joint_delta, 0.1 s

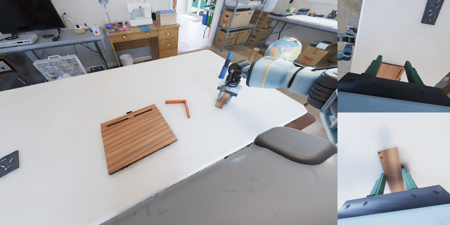R joints 113 65 -101 72 -87 73 -112, 530 -542 776, 0 0 -100, 89 46 -1, 44. L joints 116 69 -62 131 94 -104 -17, 410 309 1006, 20 0 -98, 96 21 20, 62. Torso joints 366. Base. Head -23 50. Camera 199 -31 1263, 59 -26 -77, -40 -92 0

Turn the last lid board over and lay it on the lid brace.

R528514512522494537508490 L500501500500500500500500 E501500
